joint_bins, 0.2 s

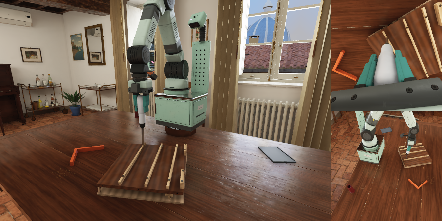R joints -6 23 1 126 0 33 0, 367 17 223, -2 0 -100, -13 99 0, 34. Camera 928 534 406, -80 -55 -24, -57 82 -1

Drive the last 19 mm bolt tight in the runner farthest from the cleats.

128 128 128 128 128 128 128 0
